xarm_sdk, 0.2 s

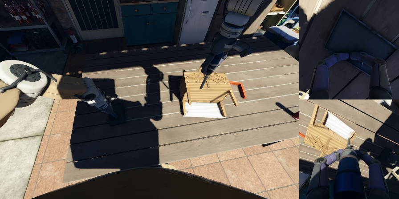R 478 -242 344, 1 1 -100, -50 87 0, 23, tips 0 -21 145, 0 19 146. L 463 231 3, 18 -6 -98, -65 -76 -7, 1, tips 0 10 129, 0 -8 130. Base. Head 0 55. Camera 91 0 690, 57 0 -82, 0 -100 0
right.set_servo_cartesian([477.7, -241.5, 343.9, 179.9, 0.7, -149.9])
right.set_gripper_position(152)
right.move_thumb(0.0, -20.6, 145.3)
right.move_index(0.0, 18.5, 145.7)
left.set_servo_cartesian([462.9, 230.9, 2.6, -176.1, -10.0, -41.3])
left.set_gripper_position(9)
left.move_thumb(0.0, 9.9, 129.5)
left.move_index(0.0, -8.0, 129.9)
base.move(0.0, 0.0, 0.0)
head.move(0.0, 55.0)

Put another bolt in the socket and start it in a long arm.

right.set_servo_cartesian([477.5, -241.5, 345.0, 179.9, 0.8, -149.9])
right.set_gripper_position(51)
right.move_thumb(0.0, -0.2, 137.0)
right.move_index(0.0, -12.9, 129.6)
left.set_servo_cartesian([464.6, 228.5, 2.0, -176.4, -10.0, -41.2])
left.set_gripper_position(0)
left.move_thumb(0.0, 7.3, 128.0)
left.move_index(0.0, -3.0, 127.9)
